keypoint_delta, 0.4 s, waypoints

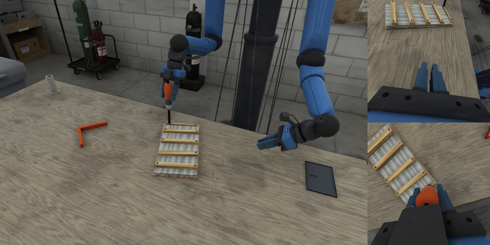R -64 502 904, -21 93 -30, -84 -2 54, 39. L 297 580 680, -70 63 33, 43 0 90, 12. Base. Camera 665, 0 58 82, 100 -1 0

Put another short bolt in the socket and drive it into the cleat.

R500505500468499520531501480 L499500500 B500500500
